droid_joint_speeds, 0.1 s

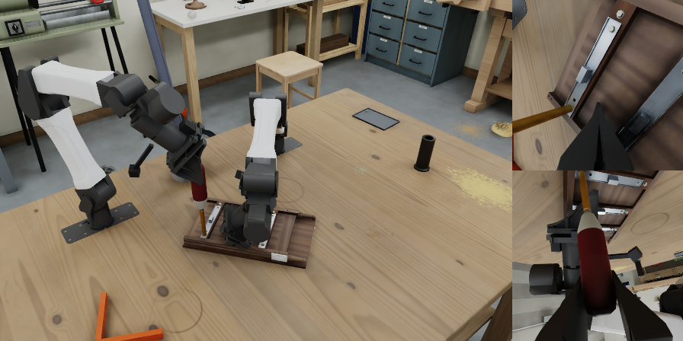R joints 29 -19 109 50 67 -25, 299 -111 208, 33 63 -71, -89 46 -1, 35. L joints 42 55 54 75 54 8, 308 -65 32, -44 -40 -80, 41 71 -58, 0. Camera 1027 -464 782, -67 47 -58, 59 81 -2

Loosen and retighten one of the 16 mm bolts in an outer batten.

[0.00, 0.04, -0.07, 0.05, 0.00, 0.01, 0.60, 0.00, 0.00, 0.00, 0.00, 0.00, 0.00, 1.00]
